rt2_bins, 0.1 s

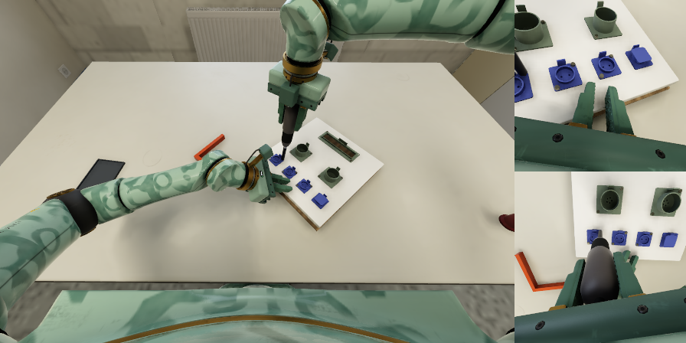R 512 -80 197, 1 0 -100, -57 -82 0, 34. L 416 -82 47, 14 -80 -58, -99 -16 0, 15. Base. Head 0 58. Camera 168 0 518, 53 0 -85, 0 -100 0

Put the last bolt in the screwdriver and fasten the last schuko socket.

0 128 128 128 128 128 128 255 128 128 128 128 128 128 220 128 128 128 128 128
